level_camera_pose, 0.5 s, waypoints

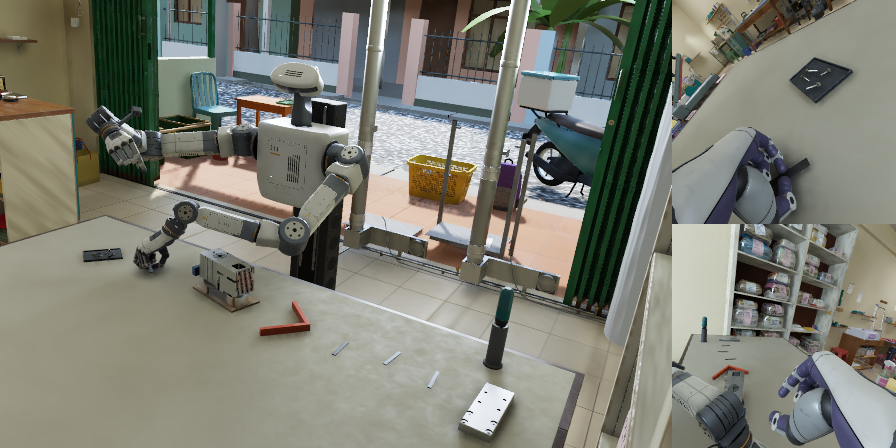R -526 466 1654, 60 78 -18, 28 -41 -87, 9, tips 15 29 124, 15 64 125, 6 44 74, -10 41 66, -21 39 59. L -501 780 1625, -2 100 -1, 94 2 34, 0, tips 18 -37 106, 19 -58 107, 6 -45 63, -10 -42 57, -22 -42 51. Base. Camera 778, 3 34 94, 100 -9 0
R369617664560578482528459413009t500500500i500500500m500500500r500500500l500500500 L375695656498600499594502534000t500500500i500500500m500500500r500500500l500500500 B500500500

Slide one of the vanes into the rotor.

R387615657560578482528459413010t501500500i500501500l500500499 L377675655494600508594503534000t501497499i500504499m500500501l501500501
